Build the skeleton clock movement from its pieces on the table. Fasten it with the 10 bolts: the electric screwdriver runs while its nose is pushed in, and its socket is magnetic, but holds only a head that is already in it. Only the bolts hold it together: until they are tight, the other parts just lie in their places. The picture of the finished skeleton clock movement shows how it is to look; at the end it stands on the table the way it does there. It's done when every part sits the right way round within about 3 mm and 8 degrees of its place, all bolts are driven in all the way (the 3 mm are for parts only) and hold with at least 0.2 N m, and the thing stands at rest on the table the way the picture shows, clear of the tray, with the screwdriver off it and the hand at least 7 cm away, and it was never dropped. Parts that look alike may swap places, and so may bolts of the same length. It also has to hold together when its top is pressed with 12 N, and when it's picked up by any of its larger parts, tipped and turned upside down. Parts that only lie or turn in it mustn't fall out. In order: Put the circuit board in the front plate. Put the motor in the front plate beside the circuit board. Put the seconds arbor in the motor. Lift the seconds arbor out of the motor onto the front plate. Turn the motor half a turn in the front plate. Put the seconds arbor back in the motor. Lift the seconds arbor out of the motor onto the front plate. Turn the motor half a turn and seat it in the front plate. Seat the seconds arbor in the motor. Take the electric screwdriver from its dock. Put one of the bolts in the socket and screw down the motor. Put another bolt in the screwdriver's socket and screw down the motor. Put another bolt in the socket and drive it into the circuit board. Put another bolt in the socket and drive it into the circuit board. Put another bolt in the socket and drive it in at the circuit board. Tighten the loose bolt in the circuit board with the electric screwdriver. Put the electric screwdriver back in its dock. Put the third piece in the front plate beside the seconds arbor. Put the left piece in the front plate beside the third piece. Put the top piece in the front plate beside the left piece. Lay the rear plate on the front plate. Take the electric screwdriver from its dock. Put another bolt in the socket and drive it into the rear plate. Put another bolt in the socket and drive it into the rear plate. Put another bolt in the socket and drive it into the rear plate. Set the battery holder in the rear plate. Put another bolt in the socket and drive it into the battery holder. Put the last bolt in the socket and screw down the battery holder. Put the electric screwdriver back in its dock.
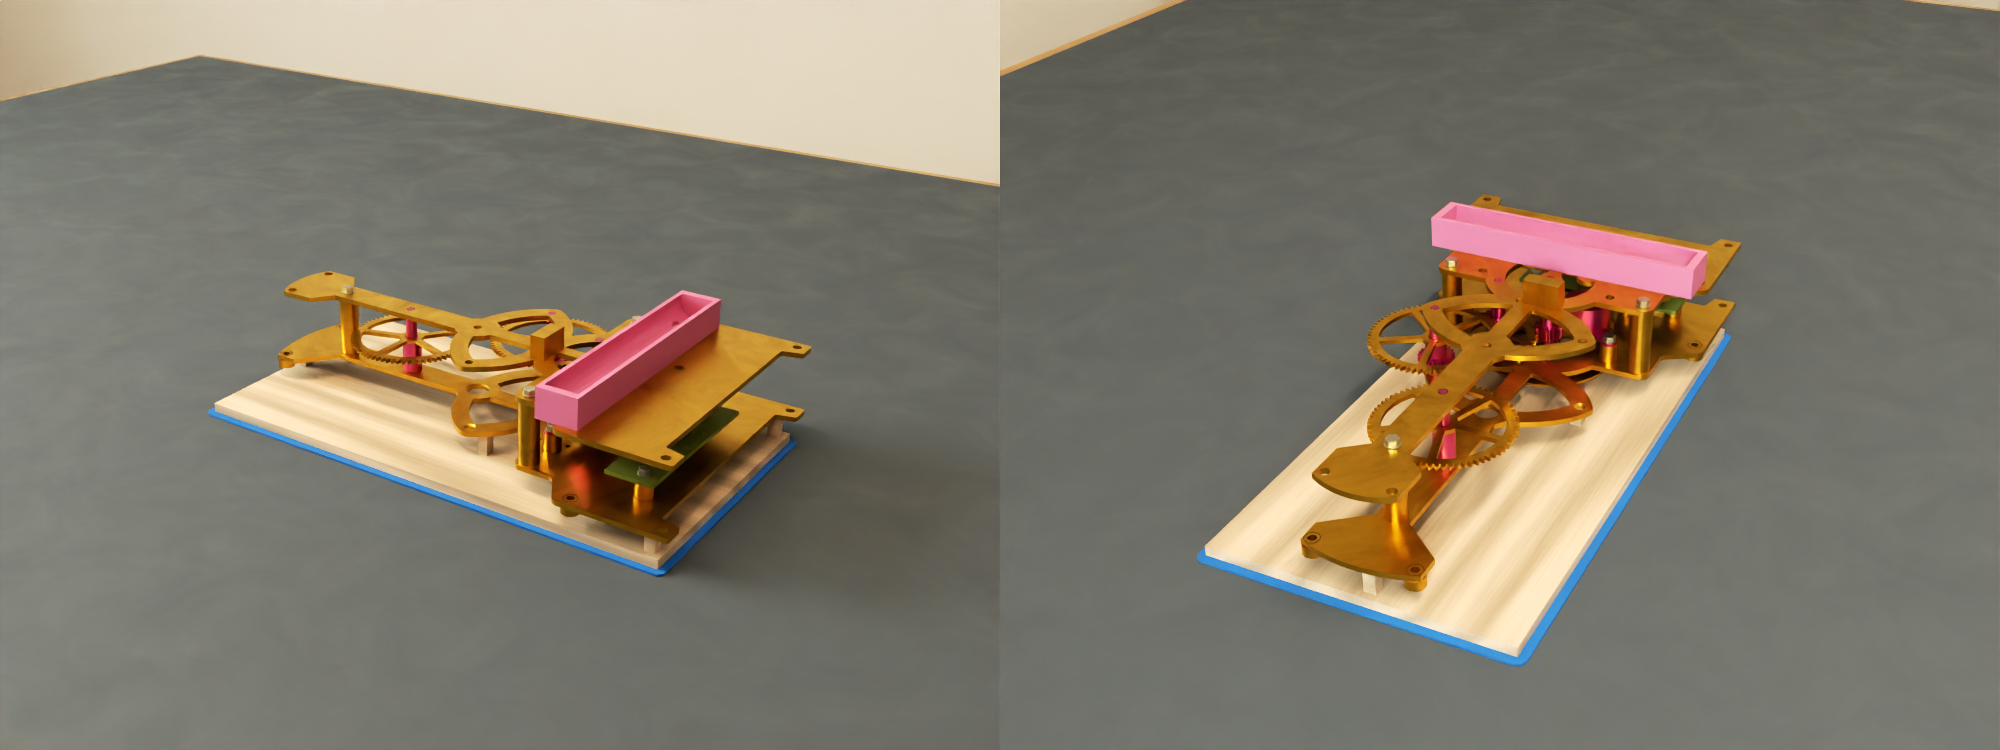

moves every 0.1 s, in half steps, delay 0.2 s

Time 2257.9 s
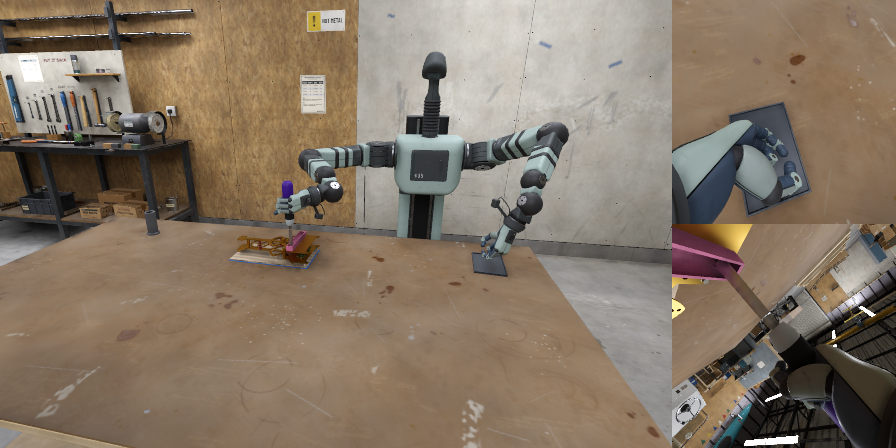C519 R451582520401506513487503401000t529553587i517530559m505530558r492527553e475560606 L618619522452558566511430571003t515472591i515449592m505463562r492466555e679533558

hold
hold
Rm500508490
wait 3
R503498500
hold
hold
R501498501
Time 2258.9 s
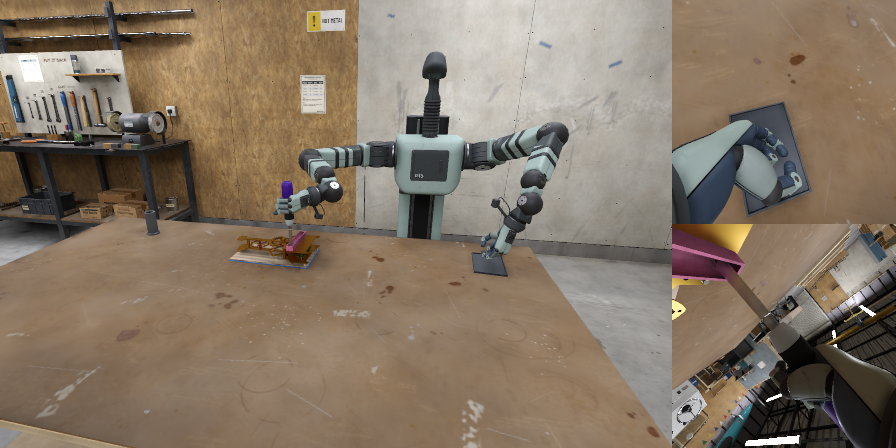C519 R451582520401506513487503401000t529553587i517531559m504530558r492527553e475561606 L618619522452558566511430571003t515472591i515449592m505463562r492466555e679533558

Rr500509493
hold
hold
hold
hold
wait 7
